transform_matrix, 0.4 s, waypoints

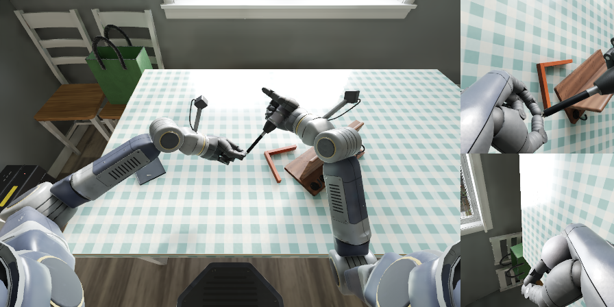R 563 -103 269, 60 76 25, 63 -25 -74, 0, tips 15 22 124, 21 28 115, 6 40 75, -10 38 74, -22 37 72. L 436 -48 143, -31 -90 -31, -76 4 65, 0, tips 17 -39 106, 19 -51 108, 7 -44 67, -10 -41 59, -21 -40 54. Base. Head 0 53. Camera 108 0 597, 60 0 -80, 0 -100 0
right matrix: 0.493 0.628 0.602 0.563 -0.601 -0.255 0.757 -0.103 0.629 -0.736 0.252 0.269; gripper: 0.000; thumb: 0.015 0.022 0.124; index: 0.021 0.028 0.115; middle: 0.006 0.040 0.075; ring: -0.010 0.038 0.074; little: -0.022 0.037 0.072
left matrix: 0.574 -0.756 -0.315 0.436 -0.439 0.040 -0.897 -0.048 0.691 0.654 -0.309 0.143; gripper: 0.000; thumb: 0.017 -0.039 0.106; index: 0.019 -0.051 0.108; middle: 0.007 -0.044 0.067; ring: -0.010 -0.041 0.059; little: -0.021 -0.040 0.054
base: 0.000 0.000 0.000
head: 0.000 0.925

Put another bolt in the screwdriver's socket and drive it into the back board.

right matrix: 0.496 0.624 0.604 0.561 -0.600 -0.257 0.758 -0.102 0.627 -0.739 0.247 0.269; thumb: 0.024 0.048 0.116; index: 0.025 0.012 0.101; middle: 0.007 0.040 0.070; ring: -0.010 0.040 0.066; little: -0.021 0.039 0.060
left matrix: 0.574 -0.756 -0.314 0.436 -0.439 0.040 -0.898 -0.048 0.691 0.653 -0.309 0.143; thumb: 0.018 -0.042 0.105; index: 0.019 -0.049 0.107; ring: -0.010 -0.041 0.060
